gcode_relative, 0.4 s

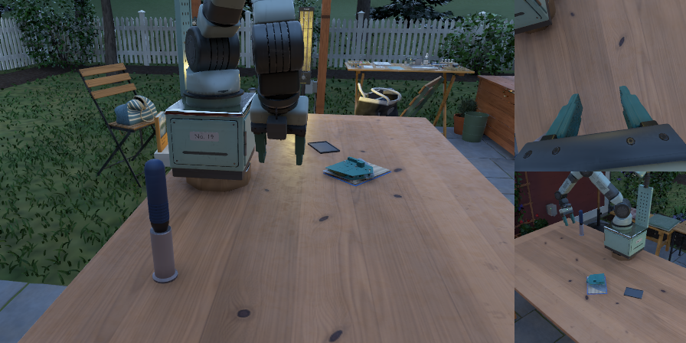R 212 -380 982, 1 41 -91, 100 -4 0, 60. Camera 261 -1102 1241, -12 92 -38, 99 13 0

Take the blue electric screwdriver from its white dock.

G91 G1 X-89.8 Y-12.5 Z31.2 A-8.9 B0.3 C-4.0 S60.0
